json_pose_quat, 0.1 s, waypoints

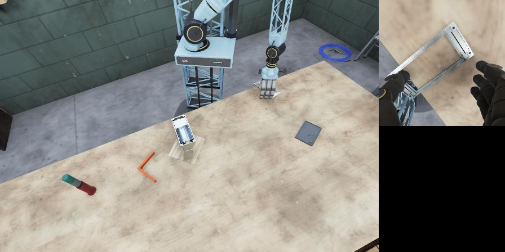R 115 467 27, 9 1 -100, 99 8 9, 130, tips 0 -78 175, 30 75 178, 0 76 178, -30 76 178. Base. Camera 1110 251 970, -53 -20 -82, -21 97 -10
{"arm": {"position": [0.115, 0.467, 0.027], "rotation": [0.028, 0.676, 0.736, 0.034], "gripper": 0.130, "thumb": [0.000, -0.078, 0.175], "index": [0.030, 0.075, 0.178], "middle": [0.000, 0.076, 0.178], "ring": [-0.030, 0.076, 0.178]}, "base": [0.000, 0.000, 0.000]}

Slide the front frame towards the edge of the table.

{"arm": {"position": [0.112, 0.460, 0.025], "rotation": [0.030, 0.696, 0.717, 0.031], "thumb": [0.000, -0.079, 0.176], "index": [0.030, 0.076, 0.178], "ring": [-0.030, 0.075, 0.178]}, "base": [0.000, 0.000, 0.001]}
